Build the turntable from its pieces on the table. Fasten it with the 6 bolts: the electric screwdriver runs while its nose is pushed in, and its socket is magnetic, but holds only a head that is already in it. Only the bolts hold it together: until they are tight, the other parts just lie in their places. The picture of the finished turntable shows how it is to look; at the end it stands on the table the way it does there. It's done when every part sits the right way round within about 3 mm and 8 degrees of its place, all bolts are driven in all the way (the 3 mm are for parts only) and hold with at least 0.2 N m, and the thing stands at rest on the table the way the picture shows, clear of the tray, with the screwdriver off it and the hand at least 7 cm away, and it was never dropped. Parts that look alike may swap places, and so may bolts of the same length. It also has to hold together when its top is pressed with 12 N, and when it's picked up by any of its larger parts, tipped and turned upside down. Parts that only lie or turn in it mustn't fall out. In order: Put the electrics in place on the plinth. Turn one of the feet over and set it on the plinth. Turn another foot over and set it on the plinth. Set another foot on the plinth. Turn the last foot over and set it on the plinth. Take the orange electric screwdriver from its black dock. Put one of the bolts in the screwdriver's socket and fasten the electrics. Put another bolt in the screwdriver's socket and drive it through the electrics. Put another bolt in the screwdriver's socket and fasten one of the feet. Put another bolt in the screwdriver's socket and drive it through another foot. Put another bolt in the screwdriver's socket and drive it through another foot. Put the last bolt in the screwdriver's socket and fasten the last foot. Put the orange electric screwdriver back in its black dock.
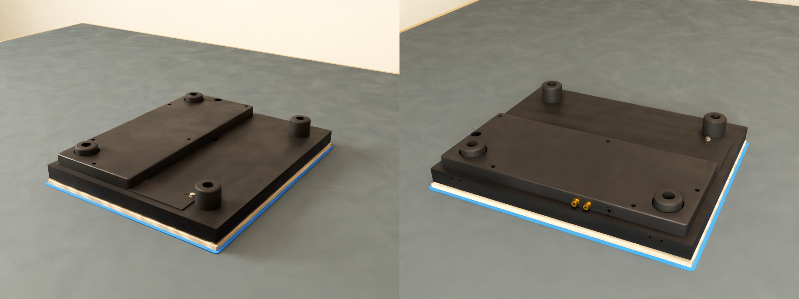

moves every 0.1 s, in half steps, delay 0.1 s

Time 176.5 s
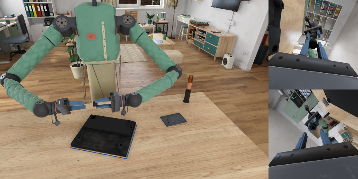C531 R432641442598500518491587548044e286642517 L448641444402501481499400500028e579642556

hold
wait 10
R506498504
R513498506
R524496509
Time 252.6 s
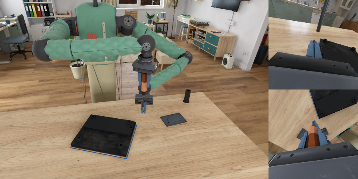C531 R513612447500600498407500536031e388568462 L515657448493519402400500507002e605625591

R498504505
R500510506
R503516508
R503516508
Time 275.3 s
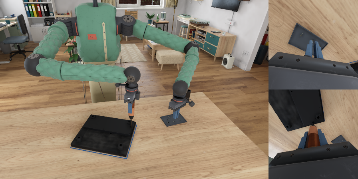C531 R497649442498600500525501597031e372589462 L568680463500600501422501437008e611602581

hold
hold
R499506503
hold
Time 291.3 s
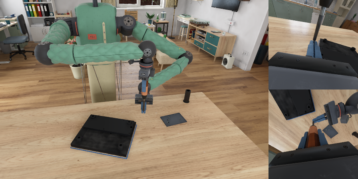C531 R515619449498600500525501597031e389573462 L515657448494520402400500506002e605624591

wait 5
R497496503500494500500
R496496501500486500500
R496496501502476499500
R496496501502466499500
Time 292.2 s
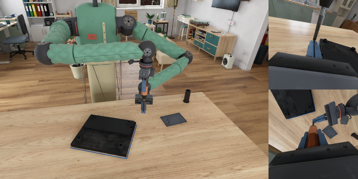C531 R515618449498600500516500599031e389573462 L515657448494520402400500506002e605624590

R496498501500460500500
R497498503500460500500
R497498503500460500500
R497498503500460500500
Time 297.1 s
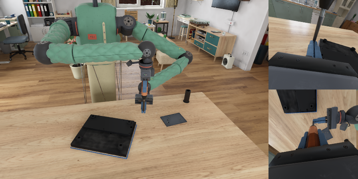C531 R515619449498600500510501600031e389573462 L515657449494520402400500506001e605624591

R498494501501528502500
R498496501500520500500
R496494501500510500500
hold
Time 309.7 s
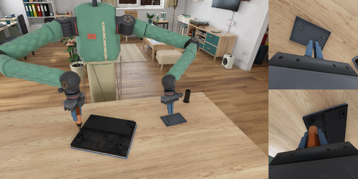C531 R428648424498600501526500597031e312587473 L562679473512597478413500452008e615598594

hold
hold
R497506503
hold
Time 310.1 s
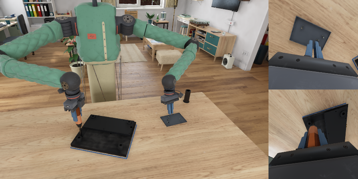C531 R428648424498600501526500597031e312587473 L562679473512597478413500452008e615599594

hold
hold
Re511526500
R496506501
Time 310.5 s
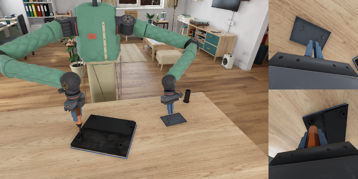C531 R428648424498600500526500597031e312588473 L562679473512597478413500452008e615598594

R496508501
hold
hold
R497506503
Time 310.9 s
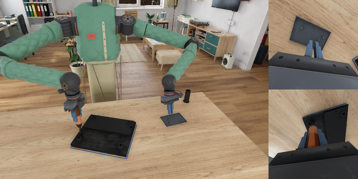C531 R428648424498600501526500597031e312589473 L562679473512597478413500452008e615598594

R497508503
hold
hold
hold
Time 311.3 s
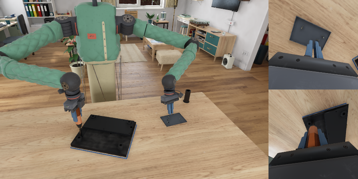C531 R428648424498600500526500597031e312590474 L562679473512597478413500452008e615598594

hold
hold
R497508503
hold
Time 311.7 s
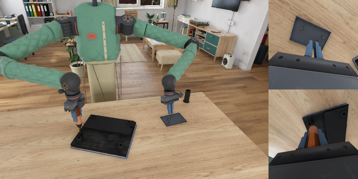C531 R428649424498600500526500597031e312590474 L562679473512597478413500452008e615598594

hold
hold
hold
hold
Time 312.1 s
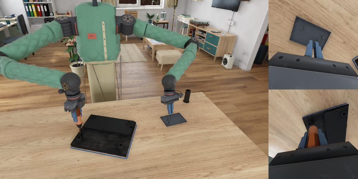C531 R428649424498600500526500597031e312590474 L562679473512597478413500452008e615598594

R496508501
hold
hold
hold
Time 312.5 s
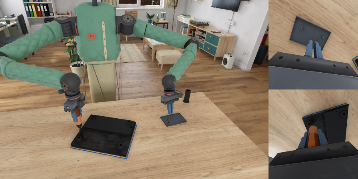C531 R428649424498600501526500597031e312590474 L562679473512597478413500452008e615598594

hold
R497508503
hold
hold
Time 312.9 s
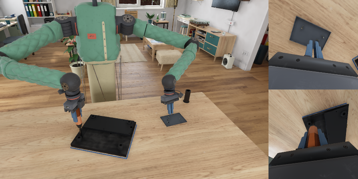C531 R428649424498600500526500597031e312590474 L562679473512597478413500452008e615598594

hold
hold
hold
R496508501
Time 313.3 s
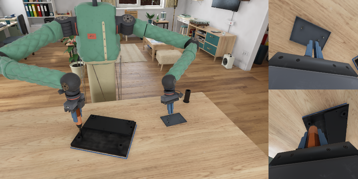C531 R428649424498600500526500597031e312590474 L562679473512597478413500452008e615598594

hold
hold
hold
hold
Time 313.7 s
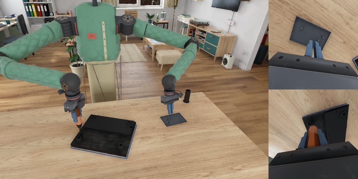C531 R428649424498600501525500597032e312590474 L562679473512597478413500452008e615598594

hold
hold
hold
hold
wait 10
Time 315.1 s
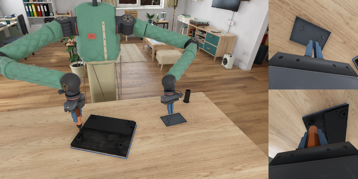C531 R428649424498600501525500597032e312590474 L562679473512597478413500452008e615598594

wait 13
L498498501500500500503
L498502501503498503503
L499508503508496506497
L497518503516492509500
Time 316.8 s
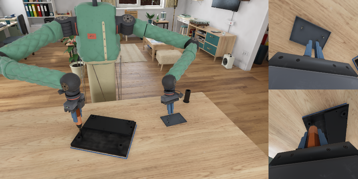C531 R428649424498600501525500597032e312590474 L562680473510598481413500450011e614599593

L497524503522488514500
L498528501524488515500
L499526503524490513500
R497508503 L497520503515492507500
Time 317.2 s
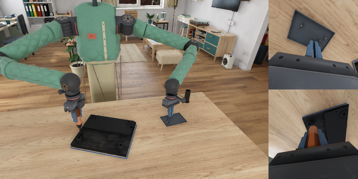C531 R428649424498600501525500597032e312590474 L562686473503600496417500444005e612602588

L497512503508496504500
L497508503
L499506503
hold
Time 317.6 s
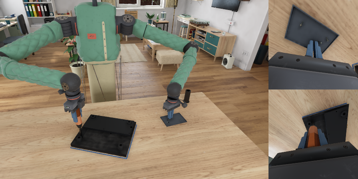C531 R428649424498600500526500597032e312590474 L561689474500600501418501442005e611604586

L500500500
hold
L498498501
hold
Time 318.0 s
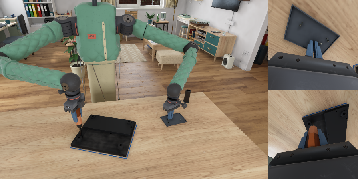C531 R428649424498600501526500597032e312590474 L562689473500600501418501442005e611604586

hold
hold
L498498501500500500495
hold
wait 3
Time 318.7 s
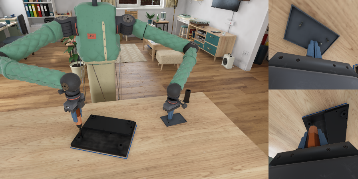C531 R428649424498600500526500597032e312590474 L562690473500600501418501442001e611604586

hold
hold
hold
hold
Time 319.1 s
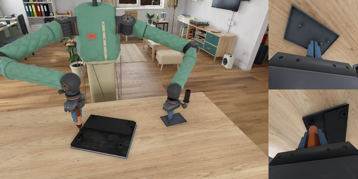C531 R428649424498600500526500597032e312590474 L562690473500600501418501442002e611604586

hold
hold
hold
hold
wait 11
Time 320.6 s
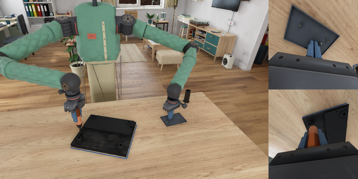C531 R428649424498600500526500597032e312590474 L562690473500600501418501442002e611604586

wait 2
L499496503
R496506501 L499492503
R496500501 L498482501
R496490501 L496472499501500502500
R499478503 L491464499504498505500
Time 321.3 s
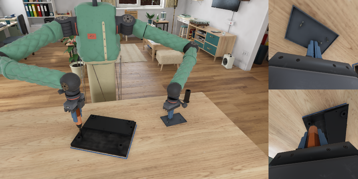C531 R428648424498600501525500597032e312589473 L562687473499600501418500442002e612603586

R504464505 L484462497507496508500
R518448509 L475462494512492515500
R539446514 L464468489516490522500
R557452518 L459476485520488527500
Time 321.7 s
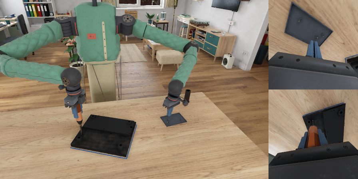C531 R432640425498600500526500597032e315586472 L557680472489599509422497438002e611603583

R569456522 L454478482523486528500
R579460526 L454478482523486528500
R584462528 L453476480521486531500e475522447
R585462532e584488475 L454474482521486531500
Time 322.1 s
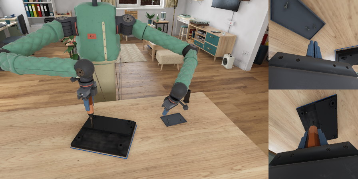C531 R449632430497600500525500597032e328584467 L548676467466591522430491429002e607607575

R587458531 L455474480523486528500
R586454527 L454472478523486528500
R581460527 L455476480521488531500
R584460528 L452472479521486531500
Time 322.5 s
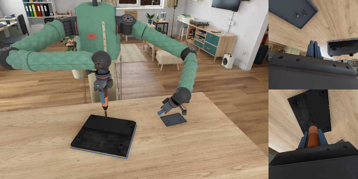C531 R468625436497600500526500597032e345580463 L538671462445577532439489421002e602611567

R585460525 L453472480523486528500
R588458527 L452470479523486530500
R588458529 L454472478521486531500
R589458530 L454474476521486531500
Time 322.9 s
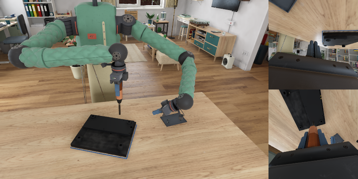C531 R487617441498600500526500597032e363576460 L529666458426557536450491414002e597617561

R586458527 L455472475523486528500
R581460525 L458470477523486528500
R574468525 L456472477521486529500
R565476524 L459474480521488529500
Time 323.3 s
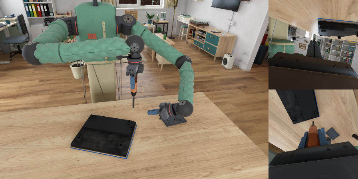C531 R505610446498600501525500597032e380571461 L521661452413534536461496408002e591623557

R549488519 L464480483517490524500e469530473
R532498512 L473482484512492517500
R515506507 L482486489508494510500
R503504503 L490490495504496505500
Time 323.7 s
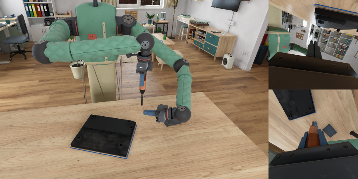C531 R513610449498600500526500597032e388571462 L515658449408519533466500406002e588627555

R499504503
L497496503
R499498503 L499496503500500500500
R499498503 L499498503
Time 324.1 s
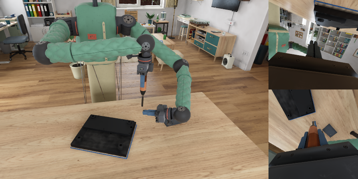C531 R513611449498600500526500597032e388572462 L515658448407518532467500406002e588628555

hold
hold
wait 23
R499496503
R501500502
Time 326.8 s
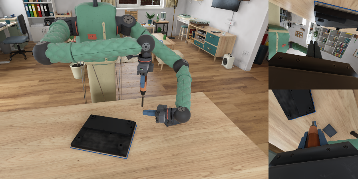C531 R513612449498600500526500597032e388572462 L515658448407518532467500406002e588628555

R501506502
R503510501
R504514501
R505514502
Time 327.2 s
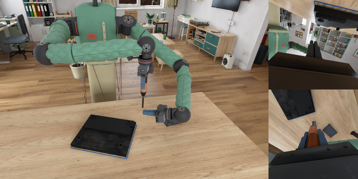C531 R514615448498600500526500597032e389573462 L515658448407518532467500406002e588628555

R503510503
R501506504
R499502503 L497494503
R496500501
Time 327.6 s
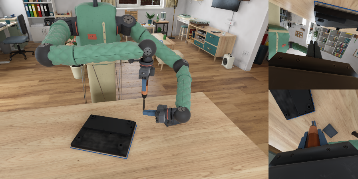C531 R515618449498600500526500597032e390575462 L515658448407518532467500406002e588628555

R494498502 L498496501
R495500504
R497500503
R497500503
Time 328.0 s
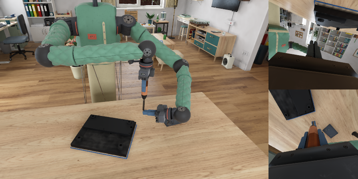C531 R515619449498600500526500597032e389575462 L515658448407518532467500406002e588628555

hold
hold
hold
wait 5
R497496503500492500500
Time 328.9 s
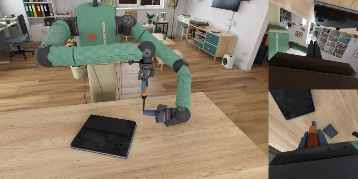C531 R515619449498600500526500597032e389576462 L515658448407518532467500406002e588628555

R497496503500484500500
R496498501500474500500
R498498501500466500500
R496496501500462500500
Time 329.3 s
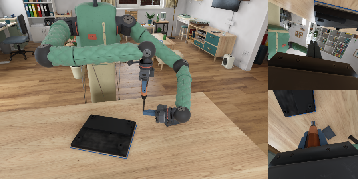C531 R515619449498600500508500600032e389575462 L515658448407518532467500406001e588628555

R497496503500460500500
R497496503500460500500
R497496503500460500500
R499496503500460500500
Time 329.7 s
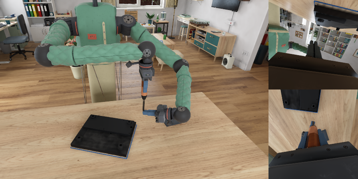C531 R514619449498600499479500598032e389574462 L515658448407518532467500406002e588628555

R498496501500460500500
R496496501500460500500
R496496501500462500500
R497496503500462500500
